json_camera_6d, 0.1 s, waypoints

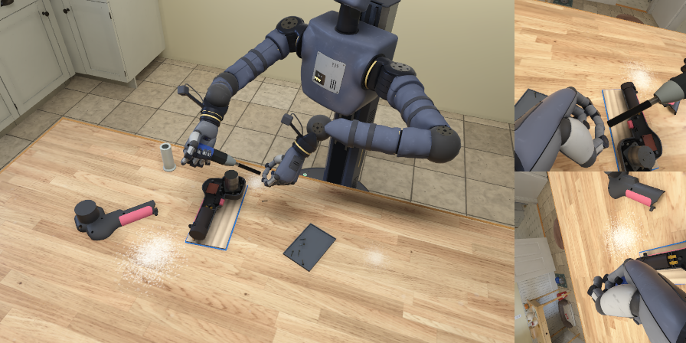R -166 -17 1044, 8 71 -70, -58 61 55, 0, tips 36 65 102, 20 39 68, 5 37 69, -9 32 68, -21 29 65. L 17 14 1182, -66 25 71, 15 -88 45, 0, tips 18 -42 105, 19 -50 108, 7 -45 63, -10 -43 56, -22 -42 51. Base. Camera 1016, 0 -71 -70
{"right": {"position": [-0.166, -0.017, 1.044], "rotation": [-0.812, -0.359, -0.459, -0.577, 0.607, 0.546], "gripper": 0.000, "thumb": [0.036, 0.065, 0.102], "index": [0.020, 0.039, 0.068], "middle": [0.005, 0.037, 0.069], "ring": [-0.009, 0.032, 0.068], "little": [-0.021, 0.029, 0.065]}, "left": {"position": [0.017, 0.014, 1.182], "rotation": [-0.736, -0.405, -0.542, 0.152, -0.880, 0.451], "gripper": 0.000, "thumb": [0.018, -0.042, 0.105], "index": [0.019, -0.050, 0.108], "middle": [0.007, -0.045, 0.063], "ring": [-0.010, -0.043, 0.056], "little": [-0.022, -0.042, 0.051]}, "base": [0.000, 0.000, 0.000]}

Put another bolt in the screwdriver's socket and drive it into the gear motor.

{"right": {"position": [-0.166, -0.018, 1.044], "rotation": [-0.816, -0.353, -0.459, -0.573, 0.606, 0.553], "gripper": 0.000, "thumb": [0.034, 0.071, 0.098], "index": [0.020, 0.045, 0.053], "middle": [0.005, 0.044, 0.053], "ring": [-0.009, 0.040, 0.046], "little": [-0.022, 0.039, 0.049]}, "left": {"position": [0.021, 0.015, 1.184], "rotation": [-0.736, -0.407, -0.541, 0.157, -0.880, 0.447], "gripper": 0.000, "thumb": [0.020, -0.053, 0.098], "index": [0.022, -0.040, 0.100], "middle": [0.007, -0.045, 0.063], "ring": [-0.010, -0.043, 0.056], "little": [-0.021, -0.041, 0.051]}, "base": [0.000, 0.000, 0.000]}
